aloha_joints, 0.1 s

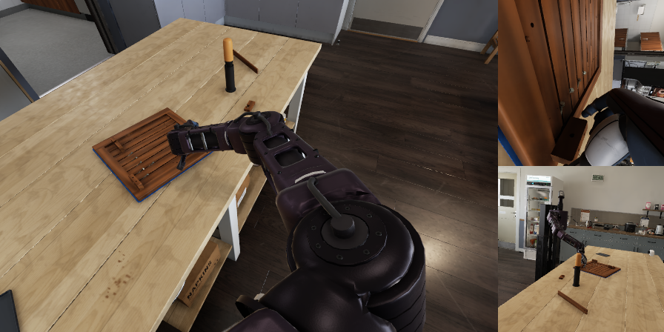R joints 62 42 -89 58 16 -58 40, 610 -425 794, -6 -72 -69, 100 -7 -1, 51, tips 13 -4 105, 13 83 106, 5 37 62, -8 34 55, -18 33 50. Torso joints 649. Base. Head -51 50. Camera 100 -62 1366, 41 -50 -77, -77 -63 0
[1.087, 0.727, -1.545, 1.016, 0.286, -1.007, 0.701, 0.63, 0.013, -0.004, 0.105, 0.013, 0.083, 0.106, 0.005, 0.037, 0.062, -0.008, 0.034, 0.055, -0.018, 0.033, 0.050, 0.649, 0.000, 0.000, 0.000, -0.886, 0.873]

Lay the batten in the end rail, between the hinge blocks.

[1.100, 0.741, -1.540, 1.052, 0.294, -1.033, 0.689, 0.63, 0.013, -0.004, 0.105, 0.013, 0.083, 0.106, 0.005, 0.037, 0.062, -0.008, 0.033, 0.055, -0.018, 0.033, 0.050, 0.649, 0.000, 0.000, 0.000, -0.885, 0.873]
